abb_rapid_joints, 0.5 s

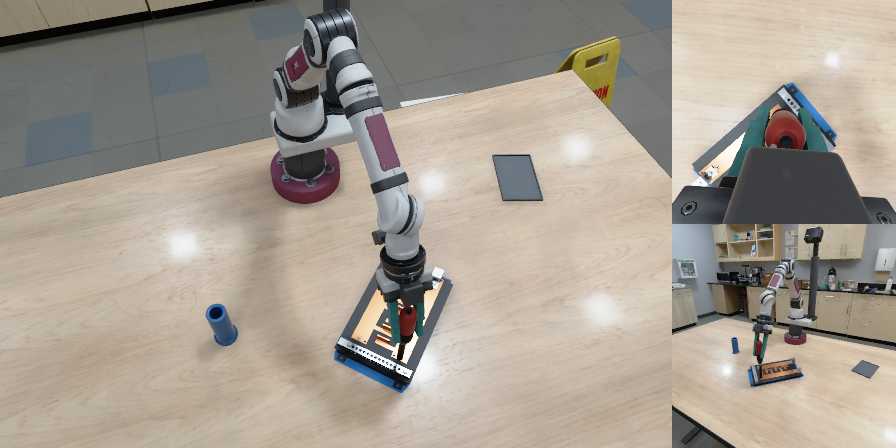R joints -7 35 91 -14 40 -1, 521 52 153, 34 0 -94, 0 -100 0, 30. Camera 839 -153 972, -57 15 -81, 29 96 -2
MoveAbsJ [-6.7,34.7,90.9,-14.1,40.1,-0.9], vmax, fine, tool0;
g_MoveTo 29.8;

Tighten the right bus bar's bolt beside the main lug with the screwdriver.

MoveAbsJ [-8.7,30.8,91.7,-16.1,44.2,0.5], vmax, fine, tool0;
g_MoveTo 0.2;
